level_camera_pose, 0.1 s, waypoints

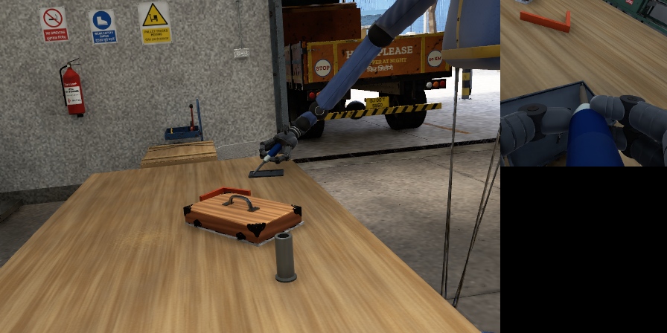R 42 403 1859, -68 46 -57, -71 -26 65, 16, tips 0 -21 157, 15 15 158, -15 22 159. Base. Camera 1222, -2 23 97, 100 8 0
R511601715432546443429474565016t500500500i500500500m500500500 B500500500

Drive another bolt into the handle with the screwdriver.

R510602714432547444429474565002t500512494i500496498m500482490
